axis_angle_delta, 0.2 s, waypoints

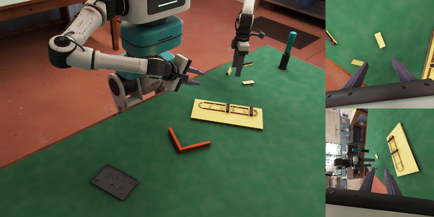R 398 -41 212, -1 86 -50, 0 -50 -86, 32. L 322 321 78, 1 0 -100, 76 -65 1, 80. Base. Camera 1064 -785 854, -59 50 -63, 63 77 1

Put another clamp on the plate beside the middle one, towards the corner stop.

right position: 0.0 0.0 0.1; rotation: 0.59 -0.80 -0.09 0.2
left position: -4.1 2.7 -0.1; rotation: 0.02 0.03 -1.00 14.0
base: 0.0 0.0 0.0
